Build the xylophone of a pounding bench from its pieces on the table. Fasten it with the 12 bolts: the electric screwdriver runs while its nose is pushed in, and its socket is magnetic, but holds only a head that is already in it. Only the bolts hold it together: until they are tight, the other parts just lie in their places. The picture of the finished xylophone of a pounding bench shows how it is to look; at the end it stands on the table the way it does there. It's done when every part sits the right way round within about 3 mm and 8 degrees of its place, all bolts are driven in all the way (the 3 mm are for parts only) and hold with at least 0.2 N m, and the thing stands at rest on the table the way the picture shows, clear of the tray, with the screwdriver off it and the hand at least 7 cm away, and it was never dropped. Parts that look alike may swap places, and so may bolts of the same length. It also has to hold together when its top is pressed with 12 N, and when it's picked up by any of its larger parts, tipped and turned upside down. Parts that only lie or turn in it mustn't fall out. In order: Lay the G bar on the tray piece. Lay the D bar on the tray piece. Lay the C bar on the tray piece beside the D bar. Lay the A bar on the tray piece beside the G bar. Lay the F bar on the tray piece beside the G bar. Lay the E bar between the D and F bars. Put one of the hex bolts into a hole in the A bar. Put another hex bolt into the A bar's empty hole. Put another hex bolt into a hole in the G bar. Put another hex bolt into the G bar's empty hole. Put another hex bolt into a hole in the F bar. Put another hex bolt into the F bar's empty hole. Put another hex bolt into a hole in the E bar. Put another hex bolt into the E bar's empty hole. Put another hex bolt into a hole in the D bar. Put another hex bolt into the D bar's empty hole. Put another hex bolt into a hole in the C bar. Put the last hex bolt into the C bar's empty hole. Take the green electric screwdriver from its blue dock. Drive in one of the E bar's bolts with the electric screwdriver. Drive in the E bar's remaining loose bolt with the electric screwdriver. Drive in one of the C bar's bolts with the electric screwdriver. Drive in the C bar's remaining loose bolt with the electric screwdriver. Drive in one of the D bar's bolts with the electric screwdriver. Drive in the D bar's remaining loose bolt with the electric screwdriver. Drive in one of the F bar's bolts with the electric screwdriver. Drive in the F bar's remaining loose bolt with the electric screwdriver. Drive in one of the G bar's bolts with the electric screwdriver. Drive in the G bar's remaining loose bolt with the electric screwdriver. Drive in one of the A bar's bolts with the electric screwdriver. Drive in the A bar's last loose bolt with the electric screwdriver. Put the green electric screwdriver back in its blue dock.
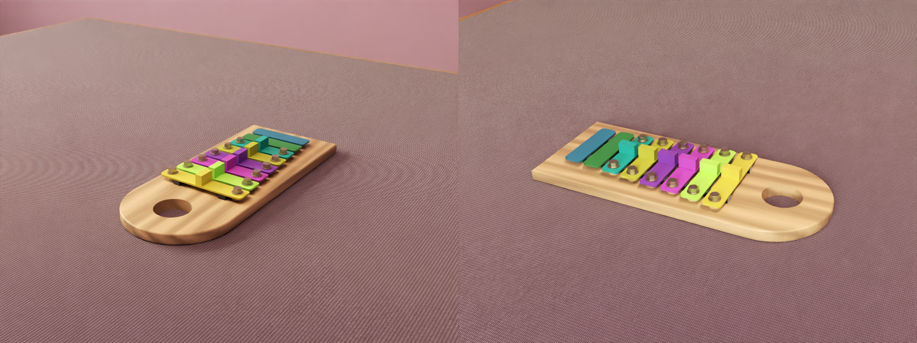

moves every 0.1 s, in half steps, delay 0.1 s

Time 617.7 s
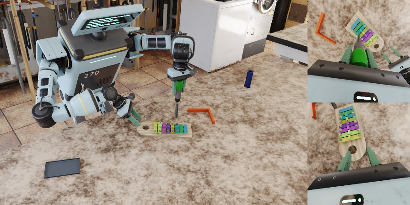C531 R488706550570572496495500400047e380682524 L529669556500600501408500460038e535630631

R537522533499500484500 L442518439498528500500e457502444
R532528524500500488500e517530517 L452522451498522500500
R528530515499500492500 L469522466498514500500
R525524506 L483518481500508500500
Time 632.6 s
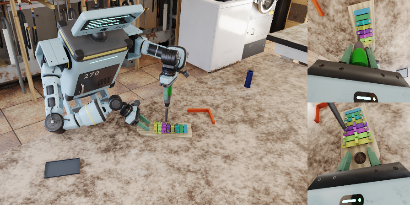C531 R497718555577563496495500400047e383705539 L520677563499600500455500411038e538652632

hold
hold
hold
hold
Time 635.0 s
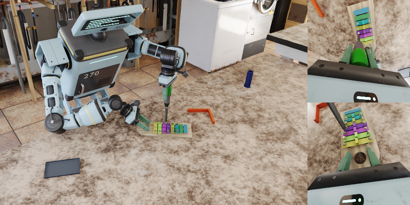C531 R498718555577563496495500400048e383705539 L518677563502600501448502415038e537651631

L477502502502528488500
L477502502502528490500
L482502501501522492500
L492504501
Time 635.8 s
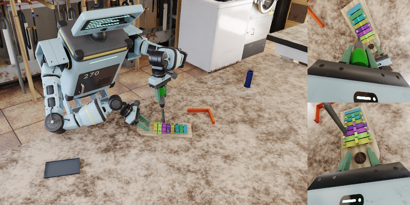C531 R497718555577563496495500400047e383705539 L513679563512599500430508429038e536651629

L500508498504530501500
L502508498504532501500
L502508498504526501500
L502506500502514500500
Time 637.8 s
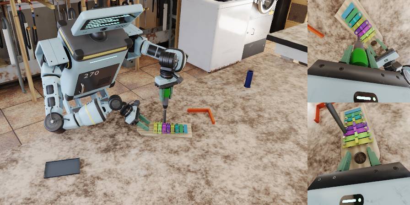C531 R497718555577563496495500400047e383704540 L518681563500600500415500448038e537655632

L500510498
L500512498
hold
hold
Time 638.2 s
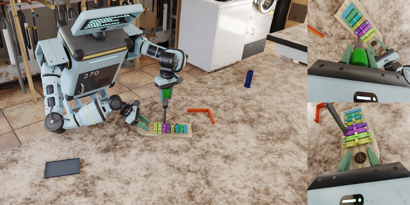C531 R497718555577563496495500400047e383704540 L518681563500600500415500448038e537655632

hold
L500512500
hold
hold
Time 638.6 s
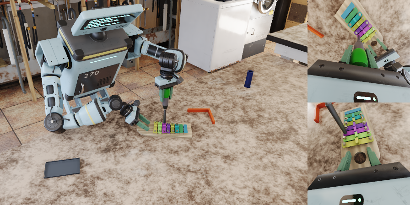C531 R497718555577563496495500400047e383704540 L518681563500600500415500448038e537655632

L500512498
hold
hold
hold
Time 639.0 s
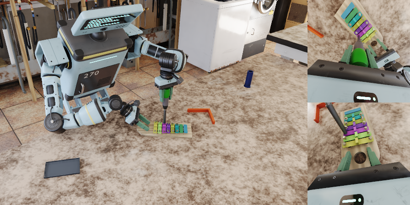C531 R497718555577563496495500400047e383704540 L518681563500600500415500448038e537655632

L500512500
hold
hold
L500512498
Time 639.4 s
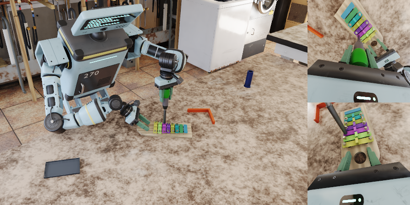C531 R497718555577563496495500400047e383704540 L518682563500600500415500448038e537655632

hold
hold
L500512500
hold
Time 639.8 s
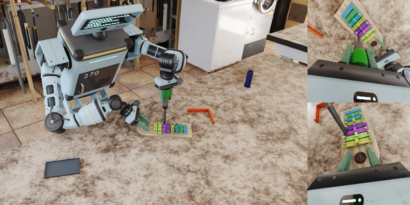C531 R497718555577563496495500400048e383704540 L518682563500600501415500448038e537655632

hold
hold
hold
hold
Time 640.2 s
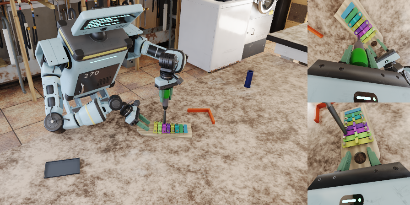C531 R497718555577563496495500400047e383704540 L518682563500600500415500448038e537656632

Le491530494
hold
hold
L502512498
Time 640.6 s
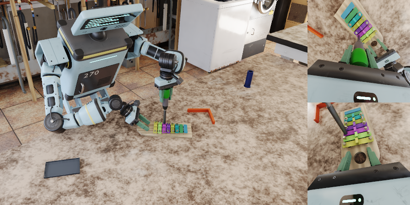C531 R497718555577563496495500400047e383704540 L518682563500600500415500448038e536659631

hold
hold
hold
hold
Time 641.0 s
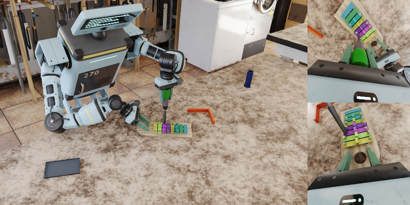C531 R497718555577563496495500400047e383704540 L518682563500600500415500448038e536659631

hold
hold
hold
hold
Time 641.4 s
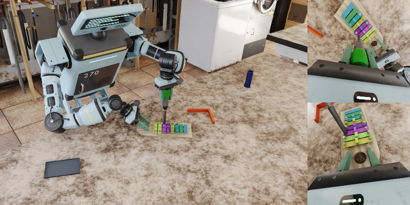C531 R497718555577563496495500400047e383704540 L518682563500600500415500448038e536659631

hold
hold
hold
hold
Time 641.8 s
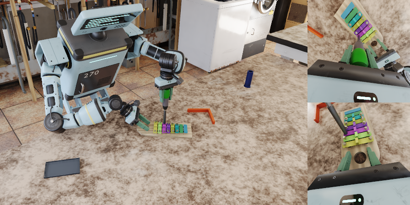C531 R497718555577563496495500400047e383704540 L518682563500600500415500448038e536659631

hold
hold
hold
hold
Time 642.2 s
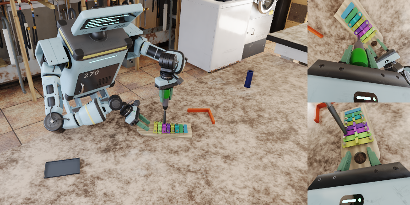C531 R497718555577563496495500400047e383704540 L518682563500600500415500448038e536659631

hold
hold
hold
hold
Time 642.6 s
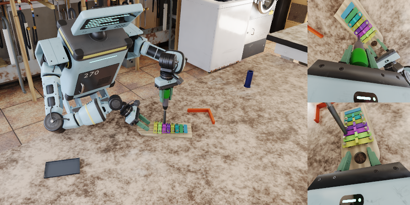C531 R497718555577563496495500400048e383704540 L518682563500600500415500448038e536659631

hold
hold
hold
hold
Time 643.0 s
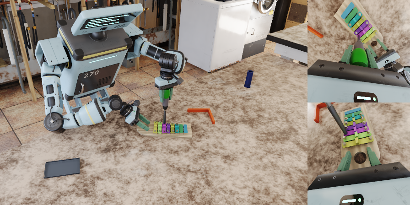C531 R497718555577563496495500400048e383704540 L518682563500600500415500448038e536659631

hold
hold
hold
L500508498
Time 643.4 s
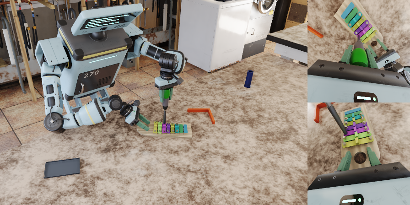C531 R497718555577563496495500400048e383704540 L518682563500600500415500448038e536659631

L500504498e504492503
L500494498
L500486500e506478503
L496482499
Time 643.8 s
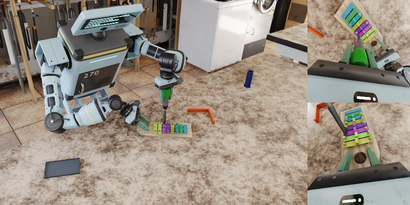C531 R497718555577563496495500400048e383704540 L518681563500600501415500448038e537656631

L492474501e502472500
L479478503e502470498
L467486504e502472498
L461496503e498474498
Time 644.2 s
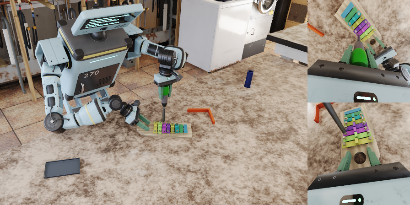C531 R497718555577563496495500400047e383705539 L515677564500600500415500448038e537651631

L461496501e498472498
L474500500
hold
L500496500500498500500
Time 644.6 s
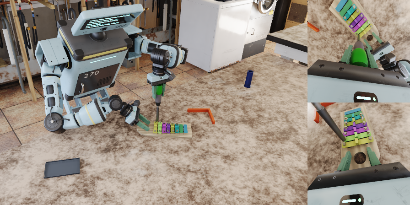C531 R497718555577563496495500400048e383705540 L508677564500600500415500448038e537647631

hold
hold
hold
hold
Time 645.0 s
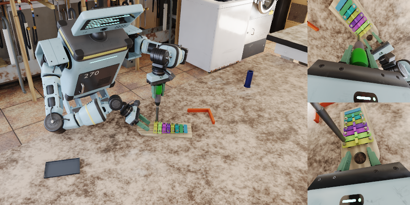C531 R497718555577563496495500400048e383704540 L508677564500600501415500447038e537647631

hold
hold
hold
hold
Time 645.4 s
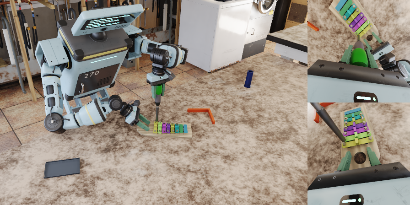C531 R497718555577563496495500400048e383704540 L508677564500600501415500447038e537647631

hold
hold
hold
hold
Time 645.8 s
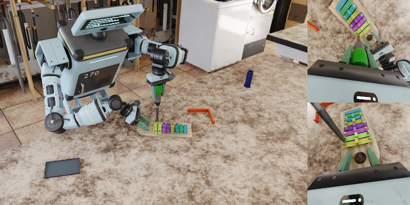C531 R497718555577563496495500400048e383704540 L508677564500600501415500447038e537647631

hold
hold
hold
hold
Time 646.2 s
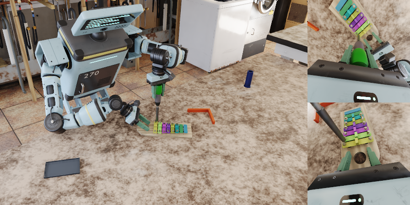C531 R497718555577563496495500400048e383704540 L508677564500600501415500447038e537647631

hold
hold
hold
hold
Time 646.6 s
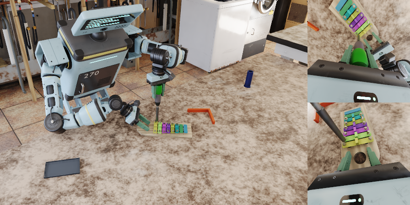C531 R497718555577563496495500400048e383704540 L508677564500600501415500447038e537647631

hold
hold
hold
hold
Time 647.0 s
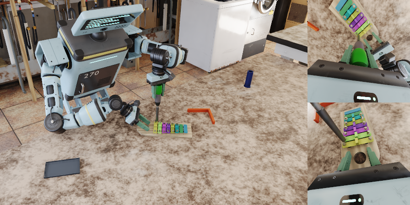C531 R497718555577563496495500400048e383704540 L508677564500600501415500447038e537647631

hold
hold
hold
hold
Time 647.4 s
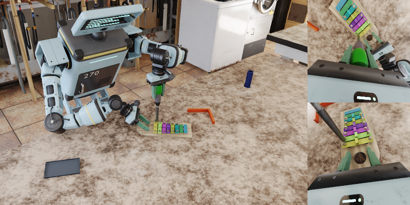C531 R497718555577563496495500400048e383704540 L508677564500600501415500447038e537647631

hold
hold
hold
hold
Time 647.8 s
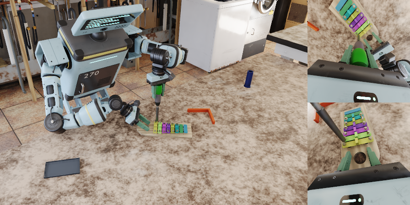C531 R497718555577563496495500400048e383704540 L508677564500600501415500447038e537647631

hold
hold
hold
hold
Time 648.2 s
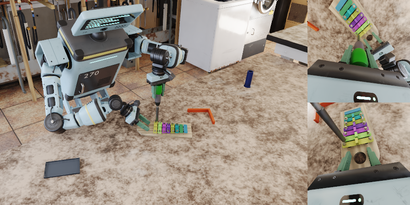C531 R497718555577563496495500400048e383704540 L508677564500600501415500447038e537647631

hold
hold
hold
hold
hold
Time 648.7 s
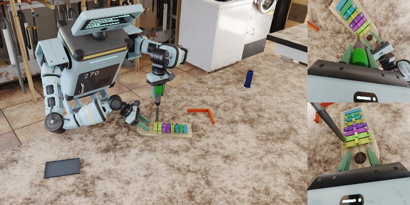C531 R497718555577563496495500400048e383704540 L508677564500600501415500447038e537647631

hold
hold
hold
hold
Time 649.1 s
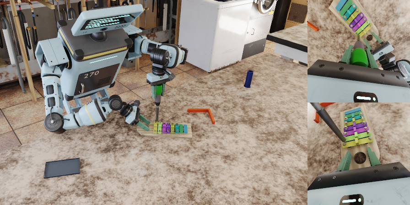C531 R497718555577563496495500400048e383704540 L508677564500600501415500447038e537647631

hold
L494500499500496498500
L490502500503490496500
L486504502503488494500
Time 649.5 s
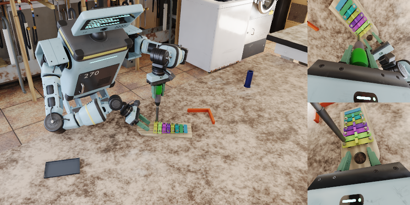C531 R498718555577563496495500400047e383704540 L507677564501600501416501445038e536647630

L487504502501488494500
L492504501501492496500
L496504499
L500504500
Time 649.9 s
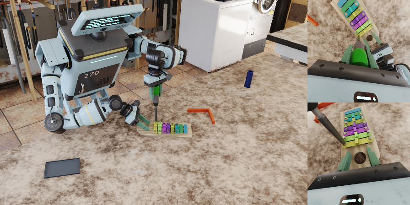C531 R497718555577563496495500400047e383704540 L505678564504600502421504439038e536647629

L500506500
L500504500500512500500
L500504500502526500500
L502502498502532502500
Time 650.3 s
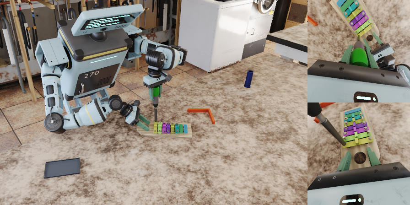C531 R497718555577563496495500400047e383704540 L505680565504600502417505444038e536648629

L500502498502530502500
L500502500500520500500
L500502500500508500500
hold
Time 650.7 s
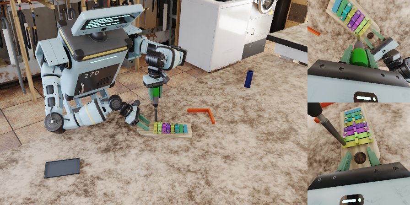C531 R497718555577563496495500400047e383704540 L505680565504600503408505461038e536648629

hold
Le492540490
hold
hold
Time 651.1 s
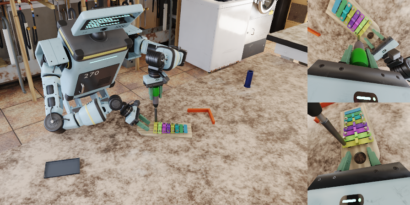C531 R497718555577563496495500400047e383705540 L505680564504600503408505460038e534653627

hold
L502502500500500502500
L508504503497500506500
L511506504497500508500
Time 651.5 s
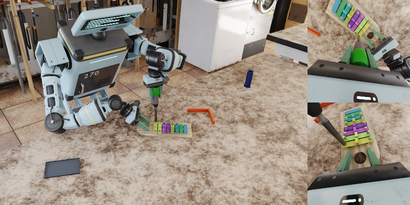C531 R497718555577563496495500400048e383705540 L505680565503600502408504460038e535653628

L510510504497500506500
L504514501
L500512498
L500512498
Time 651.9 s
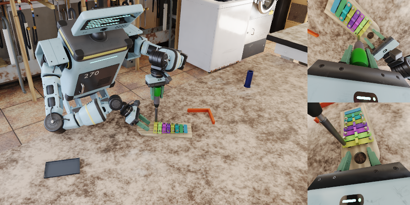C531 R497718555577563496495500400048e383705540 L507681565500600500408500460038e536655630

hold
hold
hold
L502510498
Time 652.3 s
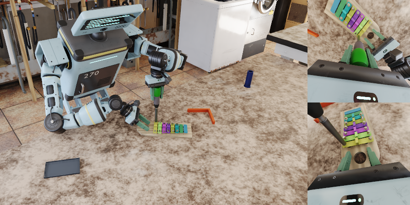C531 R497718555577563496495500400047e383705540 L507681565500600500408501460038e536655630

hold
L502512498
hold
hold
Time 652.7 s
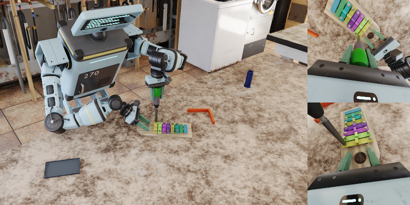C531 R497718555577563496495500400047e383705540 L507681565500600501408500460038e536655630

hold
hold
L500512500
hold
